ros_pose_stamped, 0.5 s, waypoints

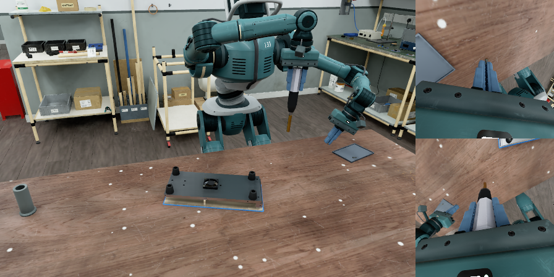R 433 14 335, 0 0 -100, -35 -94 0, 29. L 390 235 76, -15 -44 -89, -40 -79 46, 2. Base. Camera 1293 -551 656, -85 26 -47, 29 96 1
right_pose: {position: {x: 0.4328, y: 0.0143, z: 0.3348}, orientation: {x: 0.984, y: -0.177, z: 0.001, w: 0.002}}
right_gripper: {position: 0.0295}
left_pose: {position: {x: 0.3901, y: 0.2346, z: 0.0763}, orientation: {x: 0.947, y: -0.215, z: -0.023, w: 0.238}}
left_gripper: {position: 0.0020}
base: {forward: 0.0000, left: 0.0000, turn_left: 0.000}

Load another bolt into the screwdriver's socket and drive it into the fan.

right_pose: {position: {x: 0.4326, y: 0.0143, z: 0.3360}, orientation: {x: 0.985, y: -0.170, z: 0.001, w: 0.003}}
right_gripper: {position: 0.0002}
left_pose: {position: {x: 0.4128, y: 0.1332, z: 0.1028}, orientation: {x: 0.744, y: -0.478, z: 0.111, w: 0.453}}
left_gripper: {position: 0.0044}
base: {forward: 0.0000, left: 0.0004, turn_left: 0.000}
